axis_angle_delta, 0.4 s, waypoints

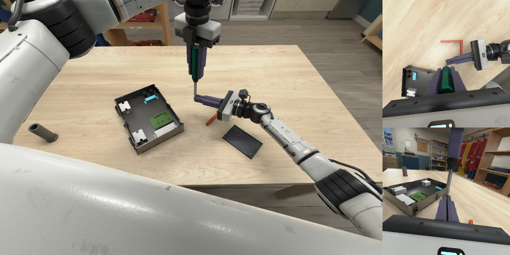R 581 100 107, 25 95 -19, 97 -25 0, 2. L 585 111 233, 1 -1 -100, -38 -92 0, 29. Base. Camera 138 17 569, 53 13 -84, 24 -97 0

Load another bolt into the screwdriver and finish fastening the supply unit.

right position: 0.0 -0.1 0.0; rotation: 0.57 -0.05 -0.82 0.1; gripper: 0.0
left position: 0.0 0.0 0.1; rotation: 0.02 0.03 -1.00 6.3; gripper: 0.0
base: 0.0 0.0 0.0
